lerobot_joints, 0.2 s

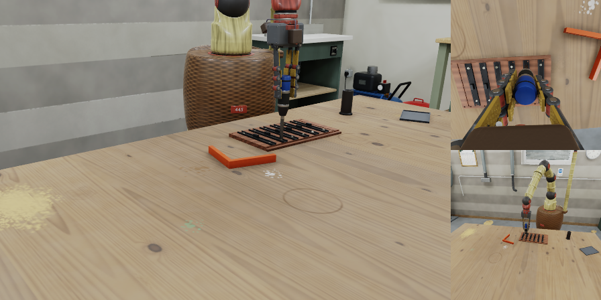R joints -3 16 32 90 2 40 -25, 603 40 157, 3 2 -100, 45 -89 -1, 31. Torso joints 213. Base. Camera 1772 -334 389, -93 17 -32, 17 98 2
{"j1.pos": -3.4, "j2.pos": 16.4, "j3.pos": 31.8, "j4.pos": 90.0, "j5.pos": 1.5, "j6.pos": 40.2, "j7.pos": -24.6, "grip.pos": 23, "t1.pos": 212.7, "forward.pos": 0.0, "left.pos": 0.0, "turn_left.pos": 0.0}

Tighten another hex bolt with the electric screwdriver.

{"j1.pos": -3.2, "j2.pos": 16.7, "j3.pos": 32.2, "j4.pos": 90.1, "j5.pos": 2.1, "j6.pos": 39.4, "j7.pos": -25.1, "grip.pos": 0, "t1.pos": 212.4, "forward.pos": 0.0, "left.pos": 0.0, "turn_left.pos": 0.0}
